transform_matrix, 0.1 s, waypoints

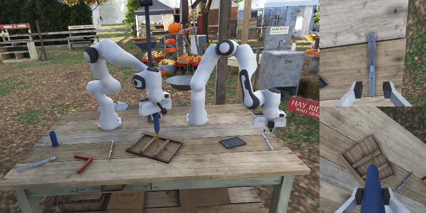R 507 38 268, 0 1 -100, 50 -87 0, 32. L 381 772 67, 0 0 -100, 13 99 0, 36. Camera 1645 70 798, -93 -1 -38, 1 100 -5
right matrix: 0.866 0.501 0.004 0.507 0.501 -0.866 0.006 0.038 0.006 -0.003 -1.000 0.268; gripper: 0.032
left matrix: -0.992 0.130 -0.001 0.381 0.130 0.992 -0.005 0.772 0.000 -0.005 -1.000 0.067; gripper: 0.036

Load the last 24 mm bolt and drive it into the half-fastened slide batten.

right matrix: 0.866 0.501 0.003 0.506 0.501 -0.866 0.006 0.038 0.006 -0.003 -1.000 0.269; gripper: 0.000
left matrix: -0.992 0.125 -0.001 0.382 0.125 0.992 -0.003 0.772 0.001 -0.003 -1.000 0.062
